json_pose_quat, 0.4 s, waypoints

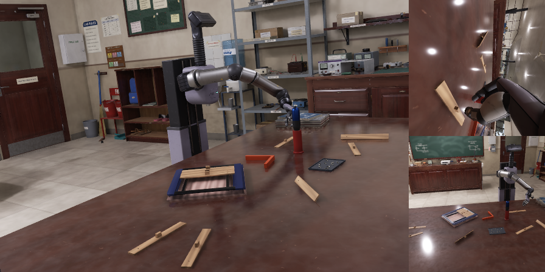R 594 -6 77, -5 -62 -78, 99 -13 5, 8, tips 13 25 104, 13 54 105, 5 36 63, -8 34 55. Base. Camera 1630 -2007 526, -61 76 -20, 79 60 -11
{"arm": {"position": [0.594, -0.006, 0.077], "rotation": [0.233, 0.715, 0.617, -0.233], "gripper": 0.008, "thumb": [0.013, 0.025, 0.104], "index": [0.013, 0.054, 0.105], "middle": [0.005, 0.036, 0.063], "ring": [-0.008, 0.034, 0.055]}, "base": [0.000, 0.000, 0.000]}

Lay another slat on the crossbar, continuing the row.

{"arm": {"position": [0.604, -0.078, 0.056], "rotation": [0.231, 0.677, 0.670, -0.201], "middle": [0.005, 0.037, 0.062]}}
